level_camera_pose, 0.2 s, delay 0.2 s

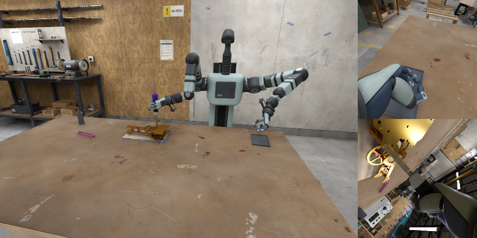R -197 345 1191, -95 13 29, -28 9 -96, 0, tips 29 53 87, 16 30 59, 4 29 58, -8 27 54. L 458 455 1079, -78 62 4, -26 -38 89, 3, tips 14 -29 91, 15 -51 92, 5 -37 62, -8 -34 55. Base. Camera 526, 0 34 94, 100 0 0
R451586548405513529472509404000t500500500i500500500m500500500r500500500 L614614520422562504474462589003t500500500i500500500m500500500r500500500 B500500500

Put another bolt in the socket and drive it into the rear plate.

R451587548405513529472509404000t499502499i501508489m500508491r499509490 Li500501500
